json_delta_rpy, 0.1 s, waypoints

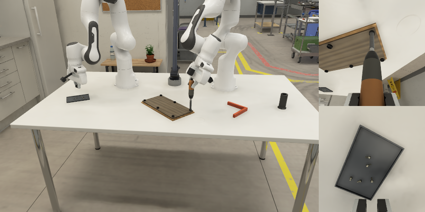R 309 -622 843, 4 -3 -100, -60 -80 0, 14. L 474 135 934, 21 -43 -88, 91 42 1, 30. Camera 1842 160 1439, -90 -14 -42, -14 99 -3

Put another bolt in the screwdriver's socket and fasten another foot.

{"right": {"position": {"x": -0.1, "y": 0.2, "z": -33.7}, "rotation": {"roll": -4.8, "pitch": -6.0, "yaw": 3.8}}, "left": {"position": {"x": -0.1, "y": 0.1, "z": 0.4}, "rotation": {"roll": 0.0, "pitch": -0.1, "yaw": 0.4}, "grip": 0.00}}
